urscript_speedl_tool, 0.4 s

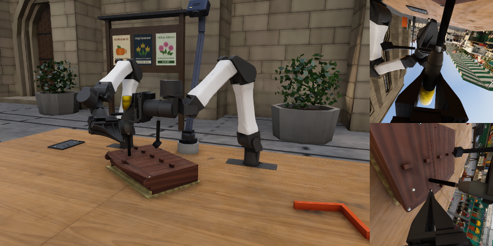R -238 253 966, 45 62 -64, 42 -78 -46, 2. L -204 163 927, -90 -1 44, -44 1 -90, 29. Camera 368, 0 19 98, 100 -1 0

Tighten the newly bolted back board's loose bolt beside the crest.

speedl(in_tool([0.000, 0.000, 0.000, 0.00, 0.00, 0.00]), a=5) # right
rq_move(255) # right
speedl(in_tool([0.000, 0.000, 0.000, -0.01, 0.00, -0.01]), a=5) # left
rq_move(172) # left
